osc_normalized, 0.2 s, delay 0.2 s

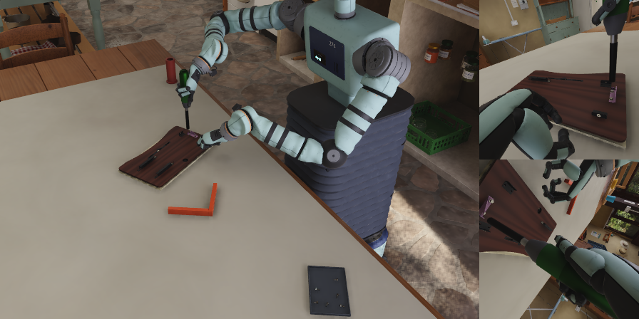R 582 -214 185, 75 -44 -49, 41 89 -19, 0, tips 57 79 66, 17 29 71, 4 21 57. L 528 -61 41, -11 -50 -86, -98 21 1, 4, tips 15 -27 90, 15 -51 92, 6 -36 62. Base. Camera 1109 1196 1003, -39 -70 -59, -87 48 0

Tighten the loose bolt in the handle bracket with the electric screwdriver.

[-0.026, 0.023, -0.002, 0.005, -0.002, -0.070, 1.00, 0.000, 0.000, 0.000, 0.000, 0.000, 0.000, 0.000, 0.000, 0.000, 0.000, 0.000, 0.000, 0.000, 0.000, 0.000, 0.90, 0.000, 0.000, 0.000, 0.000, 0.000, 0.000, 0.000, 0.000, 0.000, 0.000, 0.000, 0.000]
